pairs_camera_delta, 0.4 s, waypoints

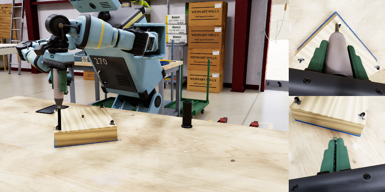R -388 -21 1418, 41 70 -58, -75 -10 -65, 2. L -295 -32 1005, -5 96 26, -78 -20 59, 33. Base. Camera 1168, -1 -97 -22

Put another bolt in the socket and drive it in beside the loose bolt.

R: position x=+0 y=+0 z=+0 grip=-2 | L: position x=-1 y=+3 z=+1 rotation rx=+0.1 ry=+0.1 rz=+0.1 grip=-33 | base forward=+0 left=+0 turn_left=+0.0
